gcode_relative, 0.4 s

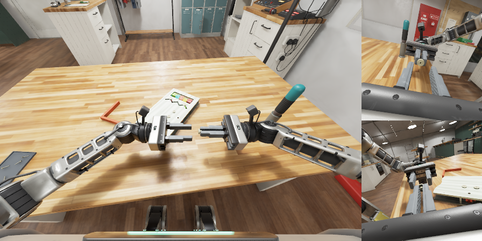R 353 -76 135, 1 100 0, 100 -1 0, 7. L 350 -25 133, 0 -100 0, -100 0 0, 35. Base. Head 0 50. Camera 117 0 472, 64 0 -77, 0 -100 0

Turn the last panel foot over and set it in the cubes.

T1 G91 G1 X0.0 Y0.0 Z0.0 A0.0 B0.0 C0.0 S0.4
T2 G91 G1 X2.3 Y-19.4 Z0.2 A0.0 B0.0 C0.0 S27.5
